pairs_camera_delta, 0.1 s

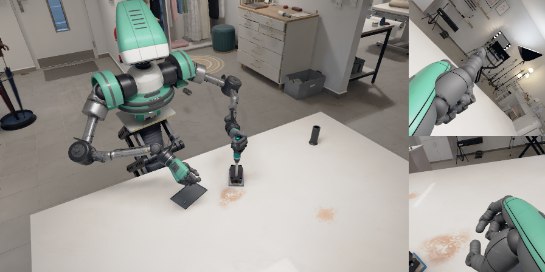R -20 181 1238, 77 45 46, 25 45 -86, 4, tips 18 33 107, 18 61 108, 6 44 74, -10 41 66, -21 39 60. L 108 48 1194, -55 50 -67, -83 -26 50, 0, tips 66 -94 80, 22 -36 65, 5 -35 67, -11 -28 58, -27 -36 69. Base. Camera 1738, -4 -82 -58

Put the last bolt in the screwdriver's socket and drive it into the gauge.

R: position x=+0 y=+0 z=+0 grip=+1 thumb thumb_x=+0 thumb_y=+0 thumb_z=+0 index index_x=+0 index_y=+0 index_z=+0 middle middle_x=+0 middle_y=+0 middle_z=+0 ring ring_x=+0 ring_y=+0 ring_z=+0 little little_x=+0 little_y=+0 little_z=+0 | L: position x=+0 y=-2 z=-2 rotation rx=-0.1 ry=-0.1 rz=+0.2 thumb thumb_x=-2 thumb_y=-1 thumb_z=+0 index index_x=+0 index_y=-2 index_z=-3 middle middle_x=+0 middle_y=-2 middle_z=-5 ring ring_x=+0 ring_y=-2 ring_z=-3 little little_x=+0 little_y=+0 little_z=-2
